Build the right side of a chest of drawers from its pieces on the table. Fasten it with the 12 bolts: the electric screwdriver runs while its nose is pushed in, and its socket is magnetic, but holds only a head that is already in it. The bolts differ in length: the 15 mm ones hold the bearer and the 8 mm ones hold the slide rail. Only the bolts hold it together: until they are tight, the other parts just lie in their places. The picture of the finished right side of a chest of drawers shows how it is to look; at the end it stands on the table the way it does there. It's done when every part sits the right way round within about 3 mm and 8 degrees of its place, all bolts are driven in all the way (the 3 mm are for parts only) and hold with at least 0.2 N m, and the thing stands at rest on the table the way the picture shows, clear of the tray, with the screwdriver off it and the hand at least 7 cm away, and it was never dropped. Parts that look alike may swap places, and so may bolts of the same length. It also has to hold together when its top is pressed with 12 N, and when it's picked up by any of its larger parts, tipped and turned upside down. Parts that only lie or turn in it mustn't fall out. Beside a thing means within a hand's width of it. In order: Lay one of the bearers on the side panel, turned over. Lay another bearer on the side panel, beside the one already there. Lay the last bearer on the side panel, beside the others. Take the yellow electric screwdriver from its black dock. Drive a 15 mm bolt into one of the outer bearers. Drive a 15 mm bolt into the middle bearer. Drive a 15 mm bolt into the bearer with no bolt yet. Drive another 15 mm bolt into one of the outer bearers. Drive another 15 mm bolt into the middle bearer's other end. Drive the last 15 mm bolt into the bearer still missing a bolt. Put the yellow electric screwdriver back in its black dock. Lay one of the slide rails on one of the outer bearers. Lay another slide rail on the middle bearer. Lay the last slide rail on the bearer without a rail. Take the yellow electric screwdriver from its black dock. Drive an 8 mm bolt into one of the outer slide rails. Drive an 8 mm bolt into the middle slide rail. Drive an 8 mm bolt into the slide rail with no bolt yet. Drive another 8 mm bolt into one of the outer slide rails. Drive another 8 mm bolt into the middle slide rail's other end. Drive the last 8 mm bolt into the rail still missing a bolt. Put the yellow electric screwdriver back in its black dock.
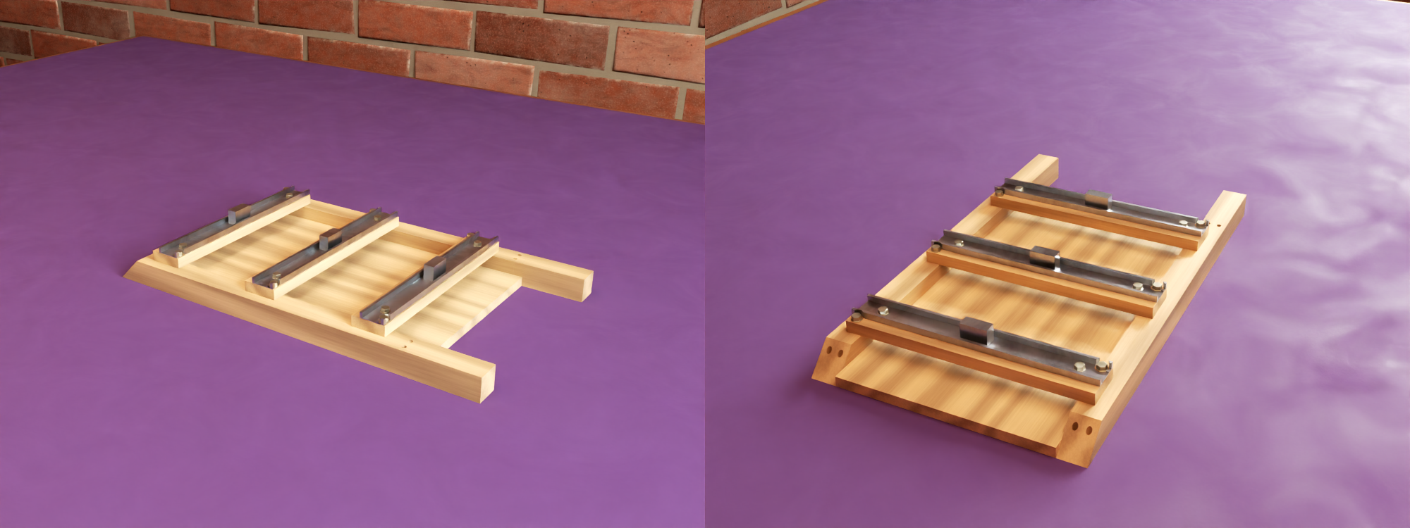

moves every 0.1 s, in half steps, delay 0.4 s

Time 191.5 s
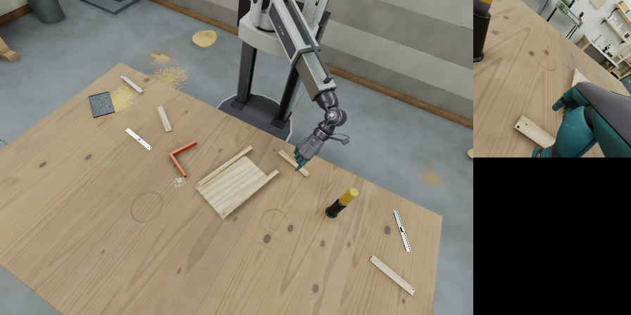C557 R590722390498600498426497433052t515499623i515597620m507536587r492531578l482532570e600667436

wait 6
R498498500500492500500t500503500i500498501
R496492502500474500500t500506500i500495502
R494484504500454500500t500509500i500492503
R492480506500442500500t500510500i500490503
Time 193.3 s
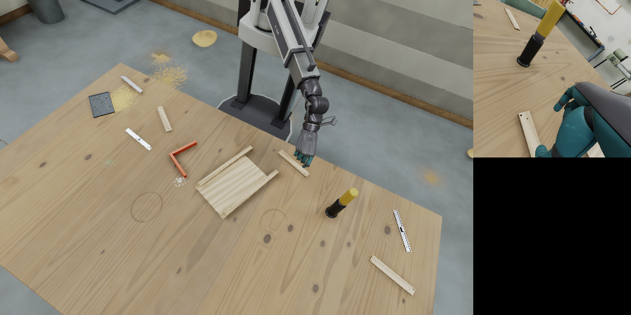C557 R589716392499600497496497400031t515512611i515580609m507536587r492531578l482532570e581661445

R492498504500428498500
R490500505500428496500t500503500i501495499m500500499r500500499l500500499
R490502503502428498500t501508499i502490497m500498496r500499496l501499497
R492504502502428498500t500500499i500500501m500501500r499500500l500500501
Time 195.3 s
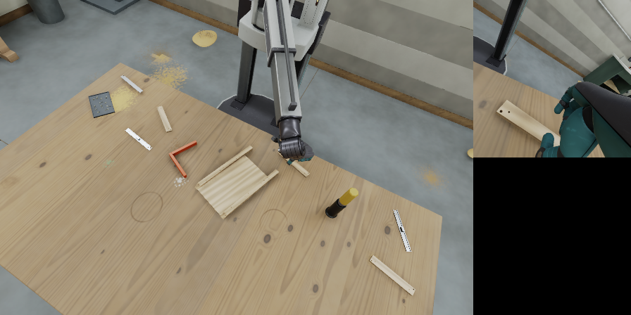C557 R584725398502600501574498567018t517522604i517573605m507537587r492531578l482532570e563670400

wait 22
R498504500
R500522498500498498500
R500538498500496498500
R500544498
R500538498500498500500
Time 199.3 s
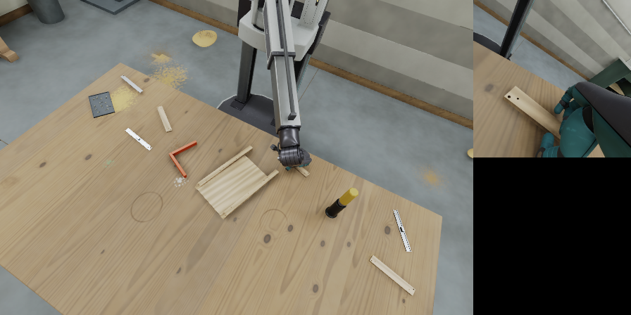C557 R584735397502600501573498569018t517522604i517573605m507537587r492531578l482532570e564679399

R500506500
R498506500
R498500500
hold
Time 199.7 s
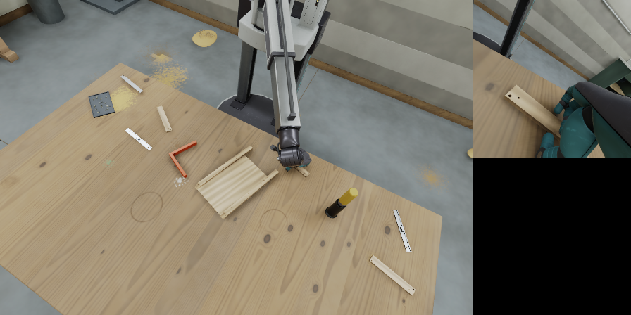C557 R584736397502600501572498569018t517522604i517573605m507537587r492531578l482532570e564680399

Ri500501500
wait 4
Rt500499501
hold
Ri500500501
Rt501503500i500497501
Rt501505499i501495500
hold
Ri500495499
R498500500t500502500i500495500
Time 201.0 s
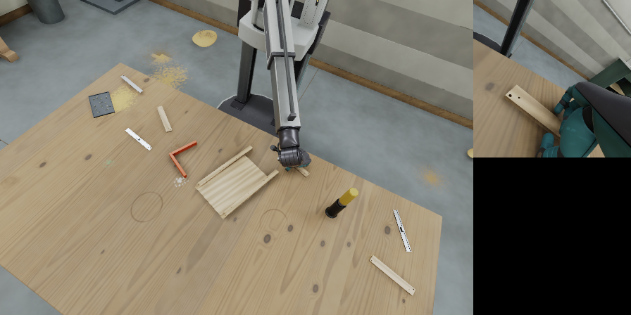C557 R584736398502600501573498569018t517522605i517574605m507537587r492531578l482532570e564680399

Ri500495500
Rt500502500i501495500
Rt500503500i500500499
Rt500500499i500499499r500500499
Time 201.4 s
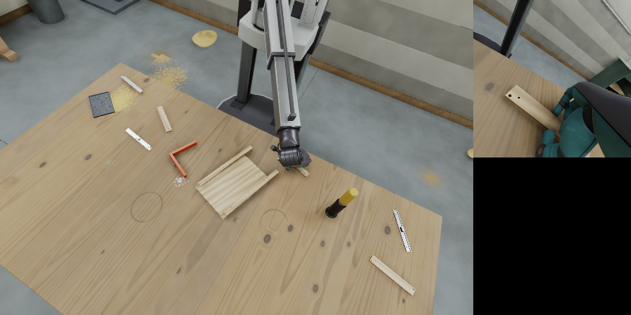C557 R584736398502600501573498569011t517527604i517569605m507537587r492531578l482532570e564680399

Rt500502499i500497499m500498497r500499496l501499497
Rt500501499i501496499m500498496l501499496
Rt500502499m500498496r500499496
Rt500503499i500496499m500498496r500499496l501499496
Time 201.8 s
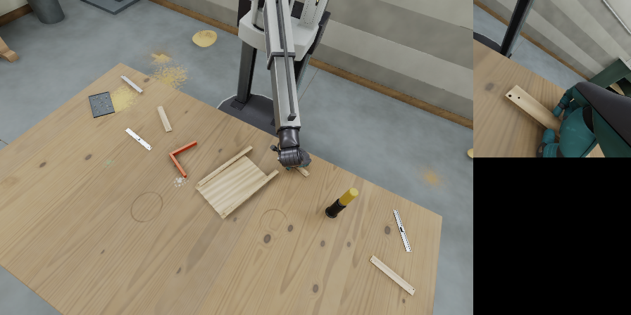C557 R584736398502600501573498569008t517528604i518566605m507537587r492531578l482533570e564680399

Ri500496499m500498496r500499496l501499496
Rm500499496r500499496
Rm500499496r500499496l501500498
Rm500500497l500500498
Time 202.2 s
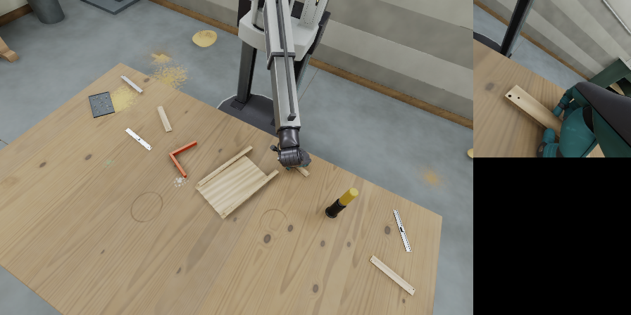C557 R584736398502600501573498569006t518528604i518565605m507534583r492530574l483531567e564680399

Rm500500497r500500497
hold
R498490500r500501498
R496472500
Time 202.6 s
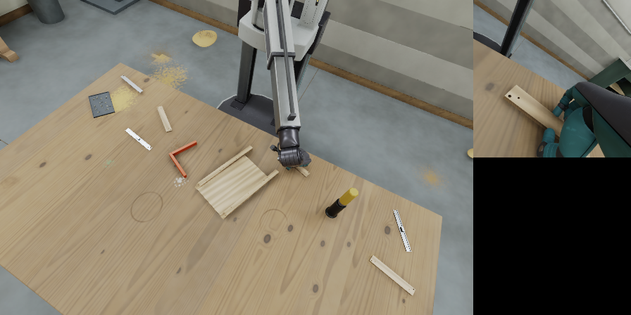C557 R584736398502600501573498569005t517529604i518565605m507533577r492529570l483531562e564679399

R496456500
R498446500
R498444500
R498442498
R498458498
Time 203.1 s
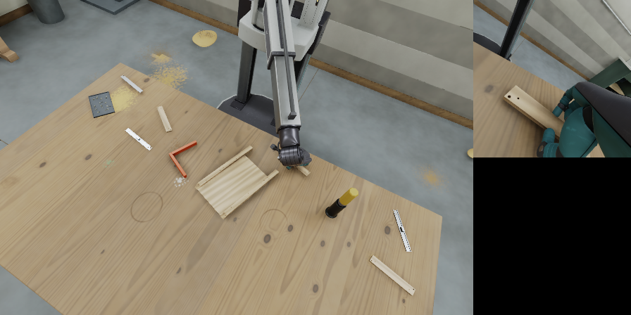C557 R584732398502600501573498569005t517529605i518565605m507533576r492530568l483531561e564675399

R498478498
hold
hold
hold
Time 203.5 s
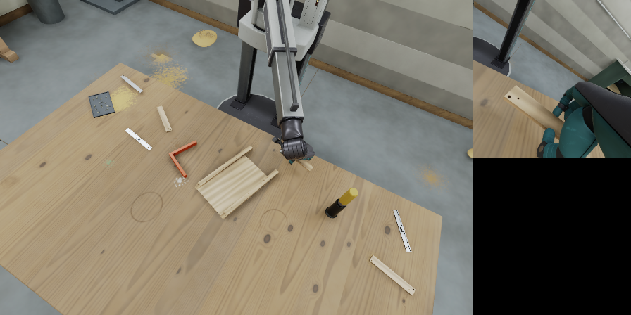C557 R584720397502600501573498569005t517529605i518565605m507533576r492530568l483531561e564665399

hold
hold
hold
hold
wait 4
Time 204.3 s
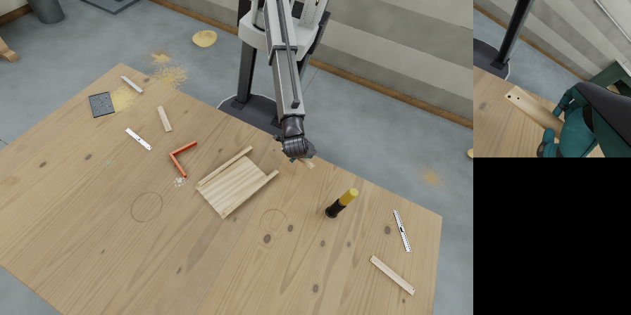C557 R584719397502600501573498569005t517529604i518565605m507533576r492530568l483531561e564665399

hold
hold
hold
hold
hold
hold
Rt500503498
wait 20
Ri500497499
hold
hold
hold
hold
R496498498500502502500
R487494489498514508500
R479492479497526514500
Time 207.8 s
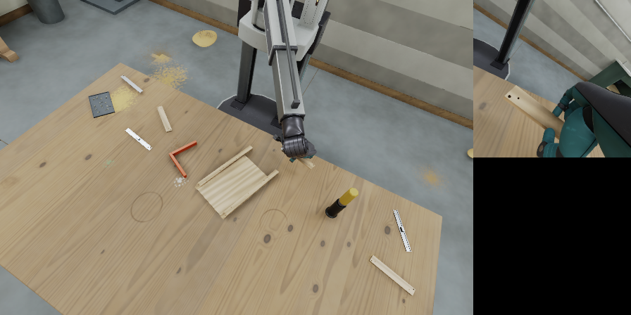C557 R584719397502600501573498569005t517529604i518565605m507533576r492530568l483531561e564665399

R474490473497532518500
R472492474497532520500
R470492474497534520500
R470492476497534518500
R468492476497534516500
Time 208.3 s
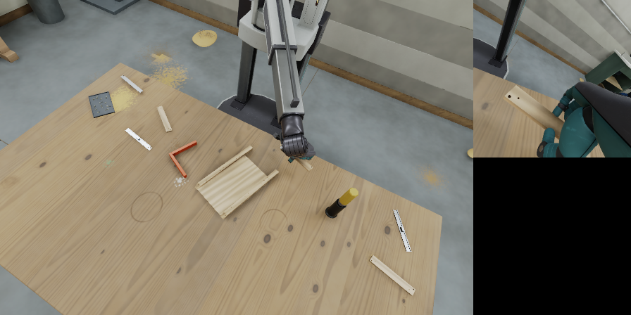C557 R581718394495600501580504559005t517529604i518565605m507533576r492530568l483531561e562662399

R467492476497534516500
R467492476497534516500
R467494476495534516500
R468494476495536514500
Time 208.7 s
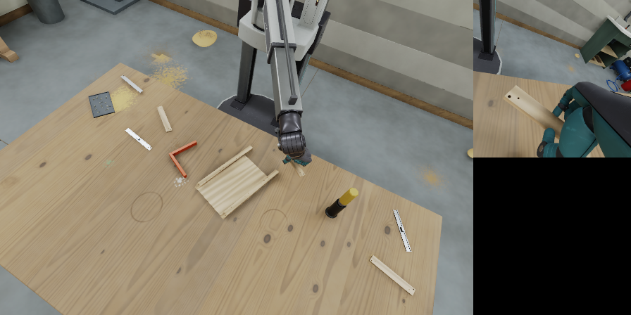C557 R575717389481598502591517538005t517529604i518565605m507533576r492530568l483531561e559659398

R467496478495536514500
R467494480495536514500
R467492482497536512500
R467492482497536512500
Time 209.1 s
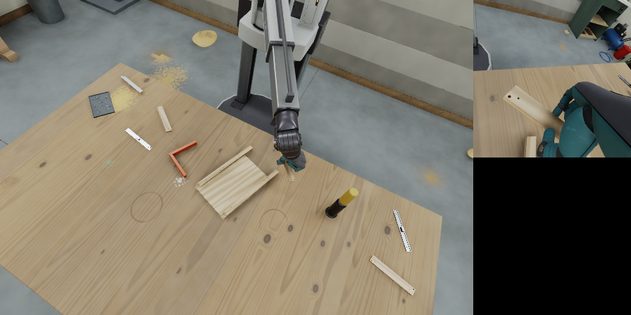C557 R567715384470595506595529513005t517529604i518565605m507533576r492530568l483531561e555656398

R465494482495536510500
R465494482495536510500
R465494480495536510500
R467494478493536510500
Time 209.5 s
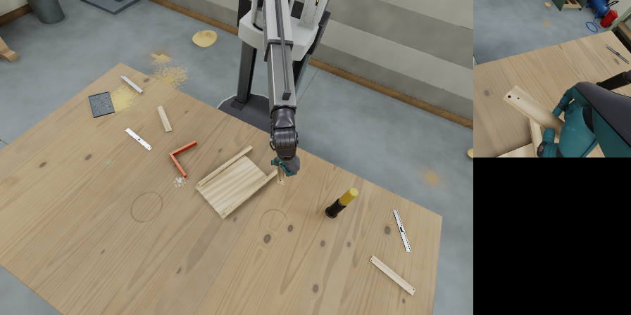C557 R561714380464592513592537487005t517529604i518565605m507533576r492530568l483531561e552654398

R467494478492538508500
R465494478492538506500
R463494480492536506500
R465494484492536506500
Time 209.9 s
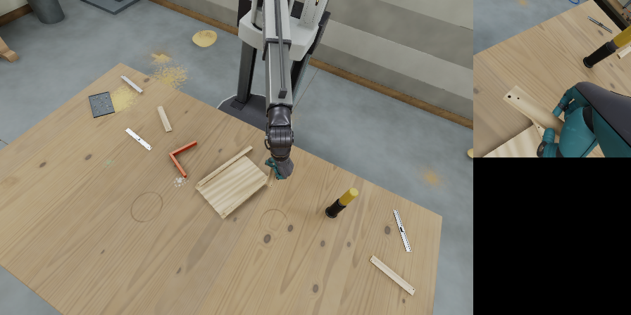C557 R553713376462590520582543462005t517529604i518565605m507533576r492530568l483531561e549653398

R467498486492536506500
R467502484490536507500
R465504482490538505500
R465502482490538503500
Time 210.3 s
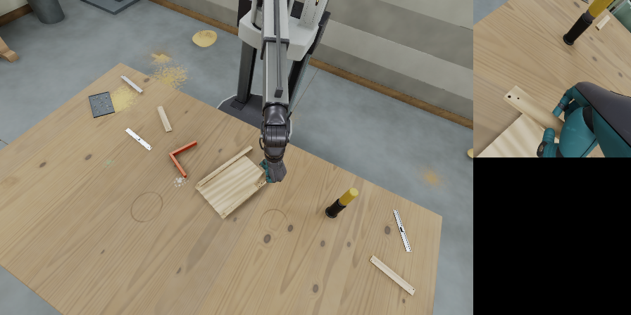C557 R546712372463589526566545439005t517529604i518565605m507533576r492530568l483531561e545652398

R463500482490538503500
R463500482490536503500
R463502484488536503500
R463504486488536503500
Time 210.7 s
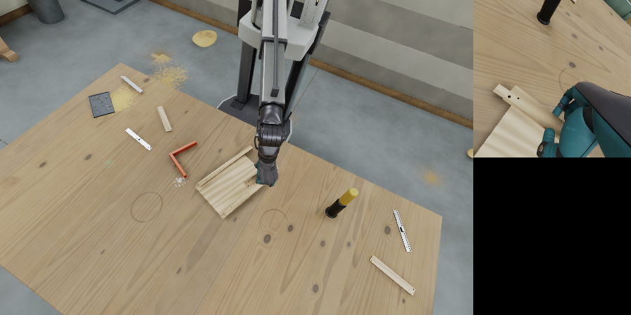C557 R540712368468590530544542421005t517529604i518565605m507533576r492530568l483531561e541652398

R463504488488536501500
R463504488488536501500
R463504488488536501500
R461506488488538499500
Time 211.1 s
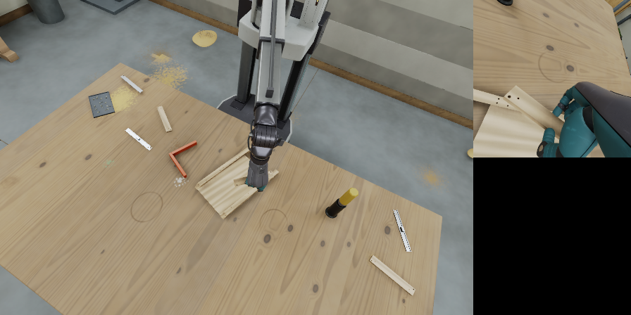C557 R532713365475592531520536409005t517529604i518565605m507533576r492530568l483531561e537653398

R459508490488538499500
R461508492488536499500
R461510492486536499500
R459512490486536499500
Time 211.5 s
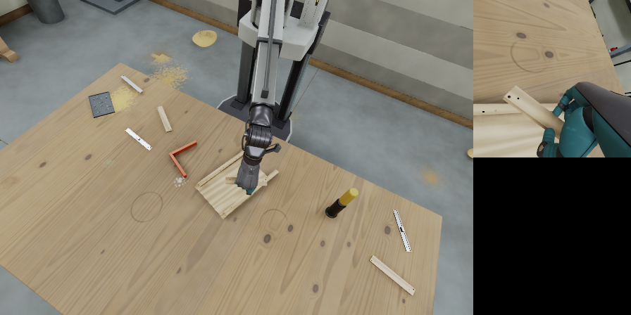C557 R525714362484594529495529404005t517529604i518565605m507533576r492530568l483531561e533655398

R457514491486536499500
R459514490486536499500
R459516492486534497500
R459518492486534497500
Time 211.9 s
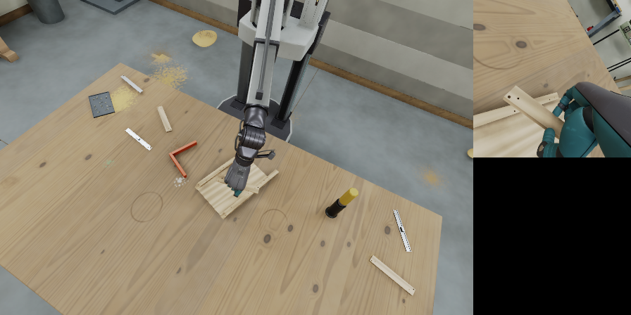C557 R517716360492597523469520407005t517529604i518565605m507533576r492530568l483531561e529658399

R456518495486536497500
R460520496486532499500
R466526498488528499500
R476534499492522498500
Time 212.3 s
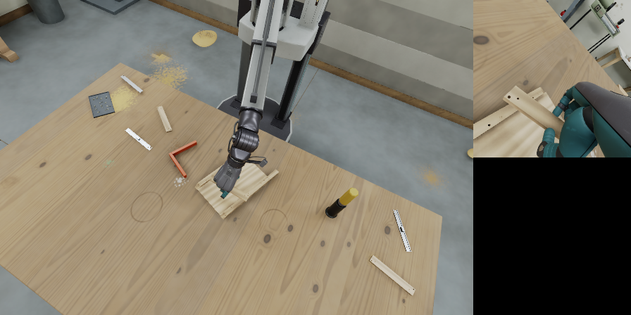C557 R509720357499599515447512416005t517529604i518565605m507533576r492530568l483531561e525663399

R482534501494516498500
R490520501
hold
R498500502
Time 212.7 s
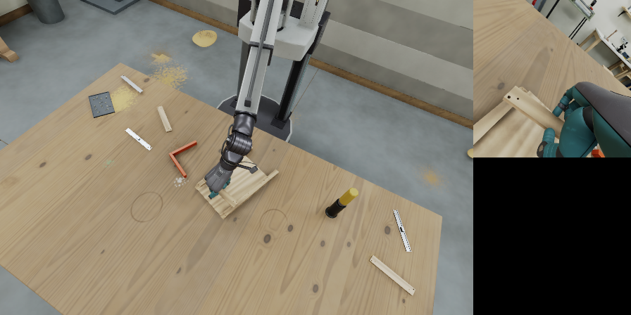C557 R502725356504600505429506430005t517529604i518565605m507533576r492530568l483531561e522669400

hold
R498500500
hold
hold
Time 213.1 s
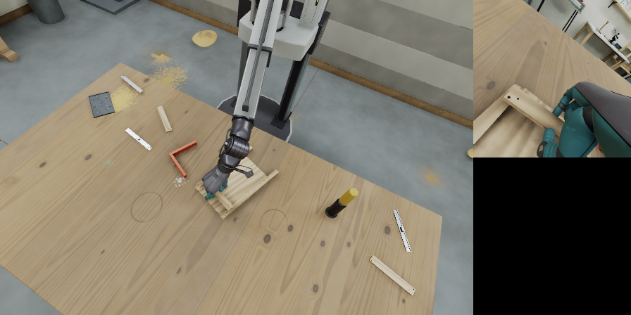C557 R500728356504600503426505433005t517529604i518565605m507533576r492530568l483531561e521671400

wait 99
Rt500502498
hold
hold
hold
hold
hold
hold
hold
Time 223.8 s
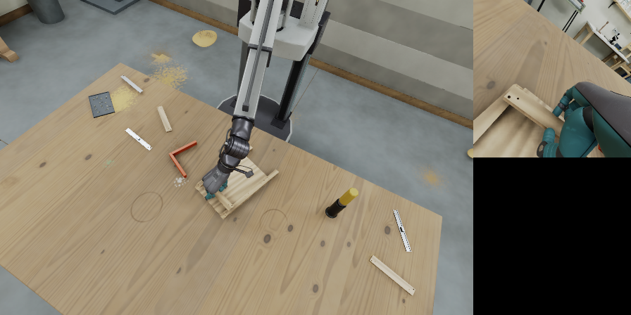C557 R500728356504600503426505433005t518529604i518565605m507533576r492530568l483531561e521671400

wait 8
R498500502498502500500
R496502502496502498500
R496504500496502496500i501496499
R496504500
R496504500
R498504500
hold
hold
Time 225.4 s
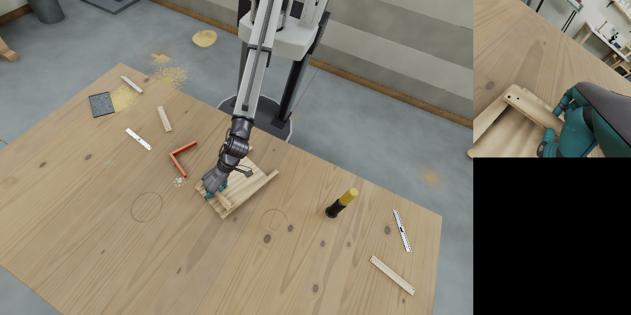C557 R500729356506600501425505434005t518529604i518566606m507533576r492530568l483531561e521672401

R498500500
hold
hold
hold
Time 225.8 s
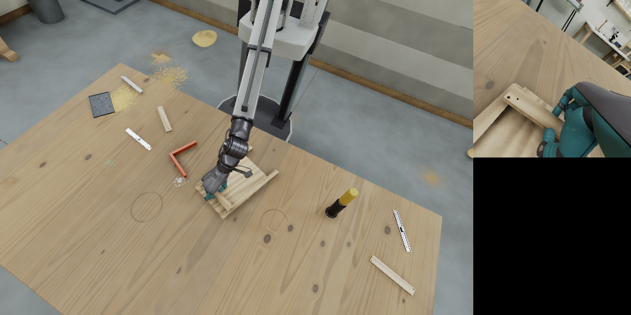C557 R500730356506600501425505434005t518529604i518566606m507533576r492530568l483531561e521673400

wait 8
Ri500496498
hold
hold
hold
R500500500
R500502500
R498504502
R498504502
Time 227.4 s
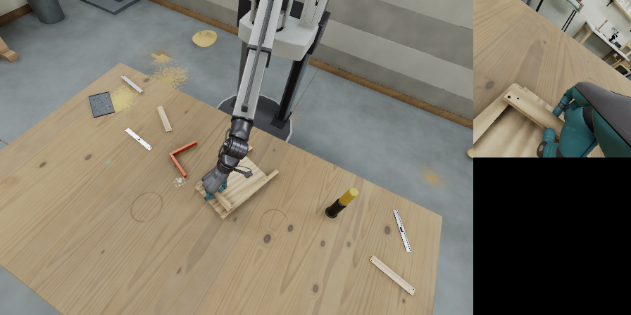C557 R500730356506600501425505434005t518529604i518565605m507533576r492530568l483531561e521673400

R498504502
R498504500
hold
R498504500
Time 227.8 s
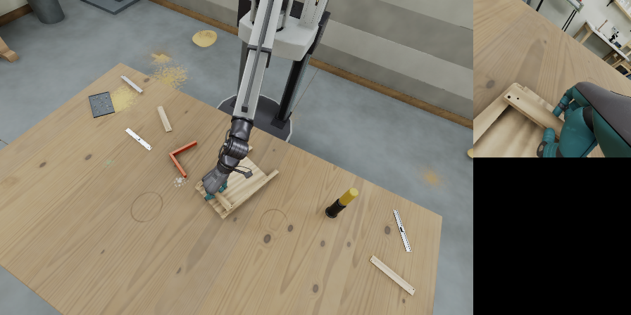C557 R500731356506600501425505434005t518529604i518565605m507533576r492530568l483531561e521674401

hold
R498498500t500503498i501496499
R498498500
hold
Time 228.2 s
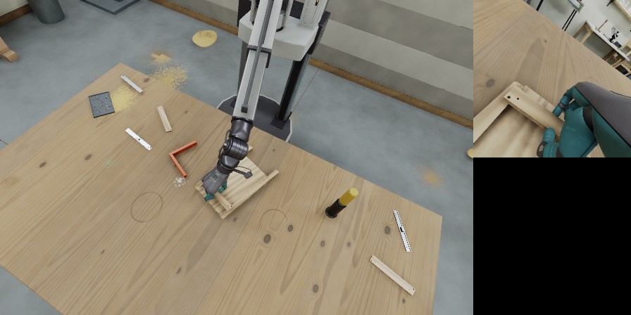C557 R500731356506600501425505434004t518529604i518564605m507533576r492530568l483531561e521674401

hold
hold
hold
hold
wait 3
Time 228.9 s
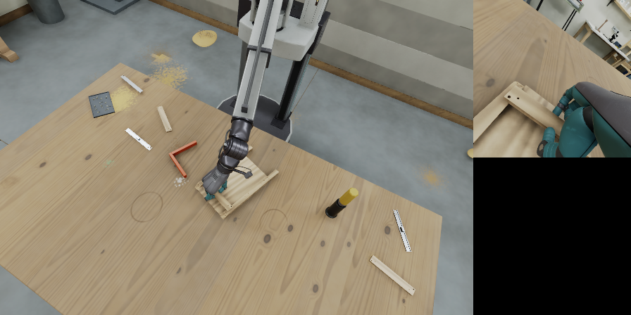C557 R500731356506600501425505434004t518530604i518565605m507533576r492530568l483531561e521674401

Rt500502499i500498499
Rt500501500i500499500
Rt500499500i500501500
hold
Rt500498500i500501500
Ri500502500m500500501r500500501
Rt500498500i500503500m500501503r500500503l500500502
Rm500501506r500500506l500501505
Rm500502508r499501507l499501507
R498502502i499500500m500502507r499501506l499501506
R498506502r499501504l499501505
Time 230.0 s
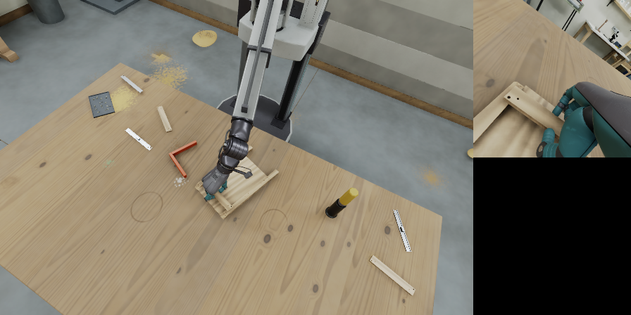C557 R500731356506600501425505434007t518528604i518567606m507533576r492530568l483531561e521674401

R498506500m500501503r500501503l500501503
R498506500
hold
R498504502t500503500i501497499
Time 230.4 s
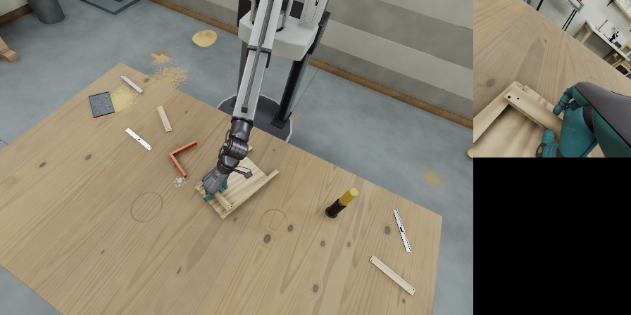C557 R500732356506600501425505434010t518527604i518569606m507535584r491531576l482531568e521675401

Rt500502499i501498499
Rt500504499i501496498m500499497r500499497l501500498
Rm500498496r500499496l501499496
Rm500498496r500499496
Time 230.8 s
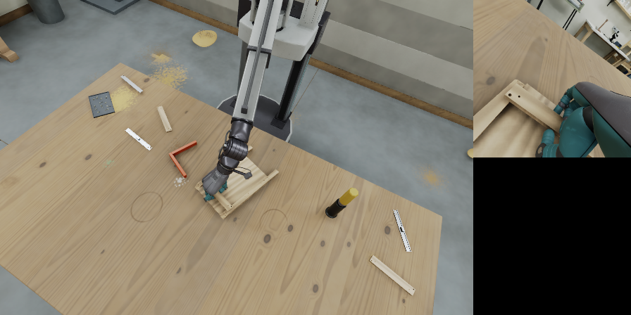C557 R500733356506600501425505434011t518527604i517569606m507536586r491531578l482532570e521676401

Rm500498496r500499496l501499496
Ri500497499m500499496r500499496l501499496
Rm500499496r500499496
Rt500503499m500500497r500499496l501500497
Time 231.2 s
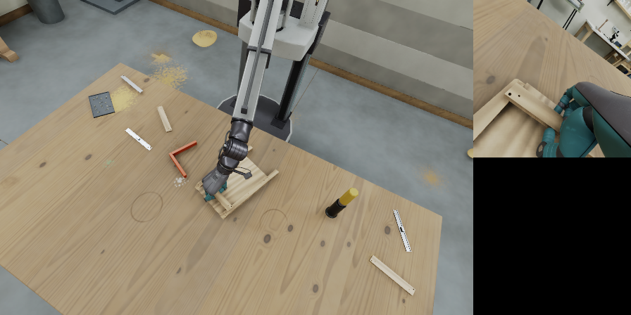C557 R500733357506600501425505434006t518529604i518567605m507534583r491531575l483532568e521676401

Rm500500497r500500496
Rm500500497
hold
Rr500500498
hold
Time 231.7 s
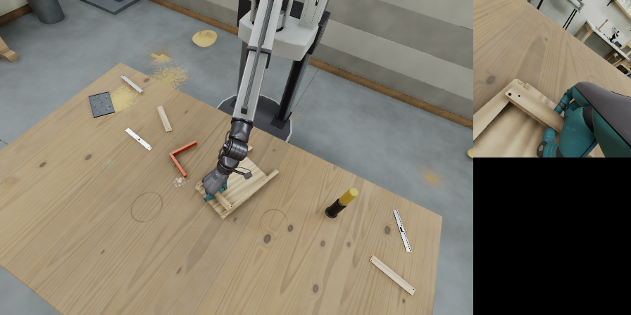C557 R500733356506600501425505434006t518529604i518567605m507533577r492529569l483531562e521676401

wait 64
Ri500497500
hold
hold
hold
hold
hold
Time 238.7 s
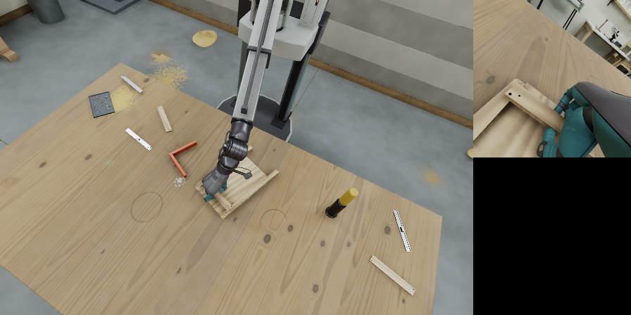C557 R500733356506600501425505434005t518529604i518567605m507533576r492529568l484531561e521676401

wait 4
Ri501497498
hold
hold
Ri500497499
hold
hold
Rt501503499
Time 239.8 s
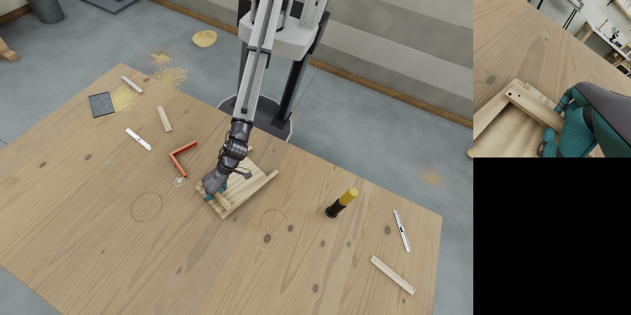C557 R500733357506600501425505434005t518529604i518567605m507533576r492529568l484531561e521676401

hold
hold
hold
Rt500503499
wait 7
R500498498
hold
R500500500
hold
R498502502
hold
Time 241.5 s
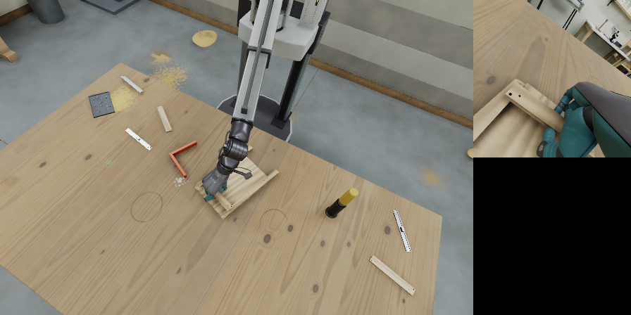C557 R500733356506600501425505434005t517529604i518567605m507533576r492529568l484531561e521676401

R496500500
hold
R496500500i501496498
R498500498
Rt500503499
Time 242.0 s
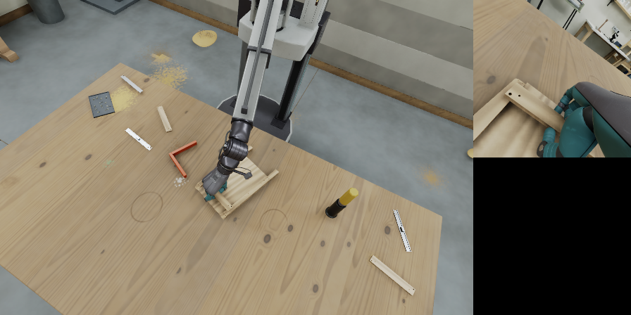C557 R500733356506600501425505434005t518530604i518566605m507533576r492529568l484531561e521676401

R502500500i500498499
hold
hold
R498498502
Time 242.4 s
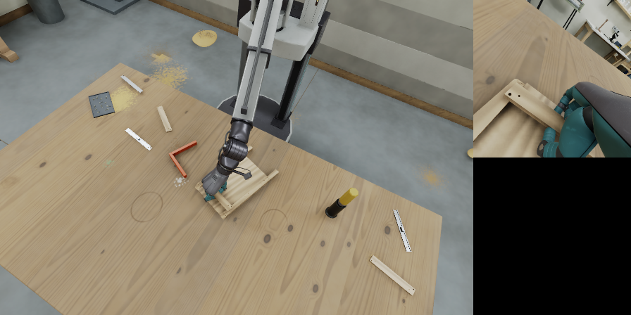C557 R500733356506600501425505434004t518530603i518565604m507533576r492529568l484531561e521676400

R496498502
hold
hold
hold
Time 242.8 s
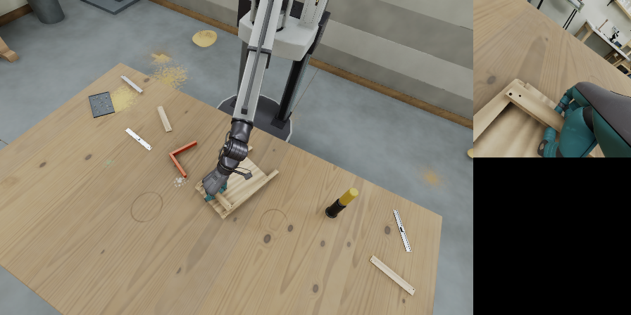C557 R500733356506600501425505434003t517531603i518565604m507533576r492529568l484531561e521676401

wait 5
Rt500501500i500499500
R498500500t500499500i500501500r500499500
Rr500500499
Rt500499500i500501500r500501500
Rt500499500i500501500r500501500
Rt500498500i500502500
Rt499493501i499505500m500500501r500500501l500500501
Rt499491502i499508500m500501506r500500505l499500502
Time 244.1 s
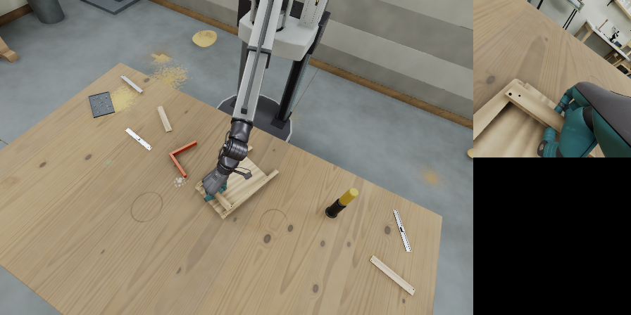C557 R500733356506600501425505434005t518530603i518567605m507533576r492530568l484531561e521676401

Rt499491502i499509500m500502508r499501507l499501507
Rm499503508r499501507l499501507
Rm499502505l499501506
Rm500501503r500501502
Rt500499500m500501502r500500501l500501502
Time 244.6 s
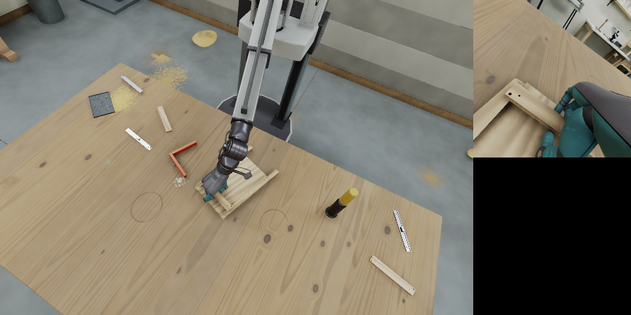C557 R500733356506600501425505434018t517521605i517575605m507534581r492530572l483531564e521676401

Rr500500501
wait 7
R498484500
R500456500
R500434500
R500424500
